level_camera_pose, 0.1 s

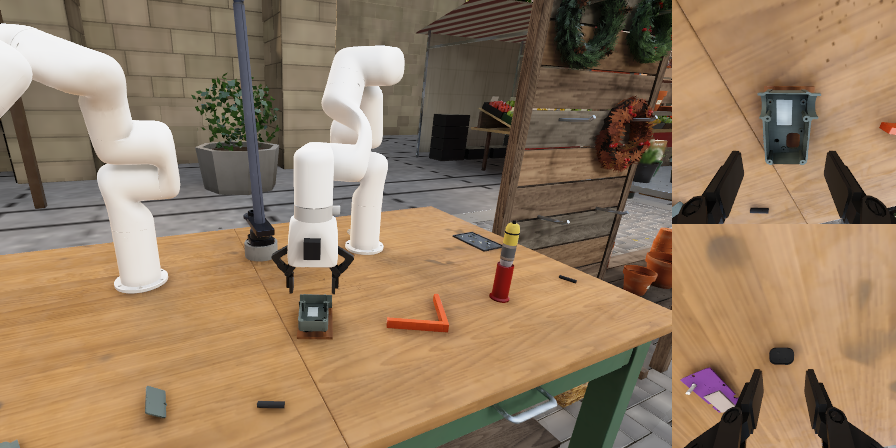R -644 411 373, 0 100 0, 10 0 -99, 44. L -39 379 692, 0 100 0, 100 0 2, 80. Camera 480, 1 33 94, 100 -3 0
R339603343500600500510500401044 L490595423500600500600500502080

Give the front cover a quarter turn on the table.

R339603343500600500511500401044 L491600423500600500600500502080
